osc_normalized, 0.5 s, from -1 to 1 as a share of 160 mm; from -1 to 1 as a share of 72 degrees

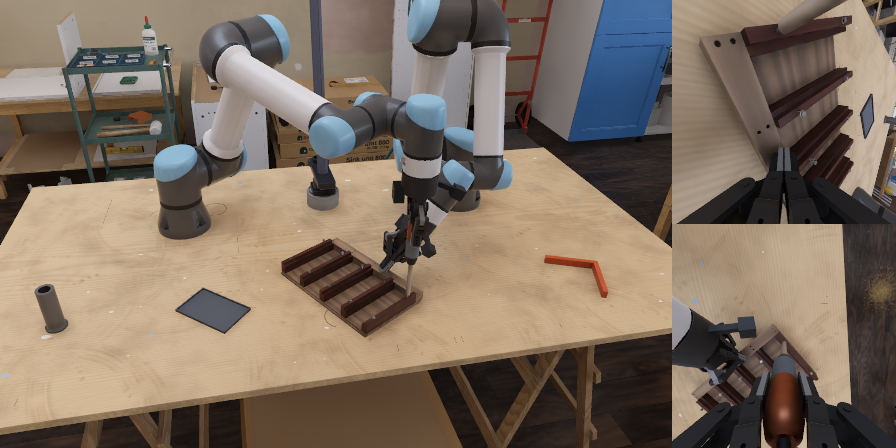R 535 104 977, 0 1 -100, 99 -17 0, 30. L 417 88 813, 11 -61 -78, 13 -77 62, 0. Camera 1469 -268 1615, -83 18 -53, 20 98 1

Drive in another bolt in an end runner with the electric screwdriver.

[0.005, 0.003, -0.056, 0.000, 0.000, 0.000, 0.53, 0.000, 0.000, 0.000, 0.000, 0.000, 0.000, 1.00]
